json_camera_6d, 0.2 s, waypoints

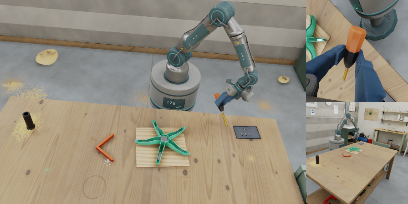R 411 13 1675, -52 62 59, 79 7 61, 31. Base. Camera 1283, 6 -71 -70
{"arm": {"position": [0.411, 0.013, 1.675], "rotation": [-0.339, -0.784, 0.519, 0.787, 0.066, 0.614], "gripper": 0.031}, "base": [0.000, 0.000, 0.000]}

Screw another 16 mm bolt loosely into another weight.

{"arm": {"position": [0.363, 0.000, 1.655], "rotation": [-0.410, -0.804, 0.431, 0.697, 0.028, 0.716], "gripper": 0.022}, "base": [0.000, 0.000, 0.000]}
